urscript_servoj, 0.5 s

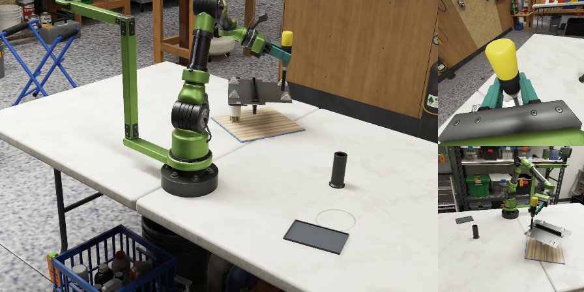R joints -19 18 8 102 -100 81 -89, 493 21 1045, 59 -70 -40, -76 -65 0, 35. Camera -1131 -1054 1618, 69 58 -43, 65 -76 3
servoj([-0.3308, 0.3075, 0.1371, 1.7858, -1.7472, 1.4130, -1.5523])
rq_move(161)

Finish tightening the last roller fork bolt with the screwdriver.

servoj([-0.3302, 0.3329, 0.1343, 1.8056, -1.7648, 1.3989, -1.4995])
rq_move(188)
